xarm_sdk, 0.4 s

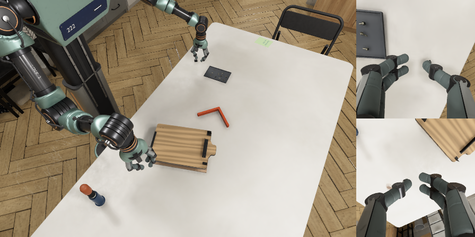R 533 -281 326, 14 7 -99, 44 89 13, 12, tips 0 -15 146, 12 14 146, -12 14 147. L 310 548 59, -1 -4 -100, -100 -9 2, 23, tips 0 21 146, 12 -20 146, -12 -20 147. Base. Camera 833 -477 1088, -32 45 -83, 85 52 -5
right.set_servo_cartesian([533.3, -280.8, 325.6, 172.5, 5.3, 153.1])
right.set_gripper_position(81)
right.move_thumb(0.0, -15.3, 145.7)
right.move_index(11.5, 13.7, 146.2)
right.move_middle(-11.5, 13.9, 146.6)
left.set_servo_cartesian([309.6, 548.3, 58.9, 179.0, -1.9, -84.6])
left.set_gripper_position(157)
left.move_thumb(0.0, 20.7, 145.8)
left.move_index(11.5, -19.8, 146.4)
left.move_middle(-11.5, -19.7, 146.7)
base.move(0.0, 0.0, 0.0)

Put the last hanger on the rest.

right.set_servo_cartesian([533.1, -280.9, 325.7, 172.5, 5.3, 153.1])
right.set_gripper_position(83)
right.move_thumb(0.0, -15.5, 145.8)
right.move_index(11.5, 13.4, 146.3)
right.move_middle(-11.5, 14.4, 147.1)
left.set_servo_cartesian([261.2, 589.1, 63.6, 179.9, 0.1, -104.9])
left.move_thumb(0.0, 20.8, 145.7)
left.move_middle(-11.5, -19.8, 146.6)
base.move(0.0, -0.2, 0.0)
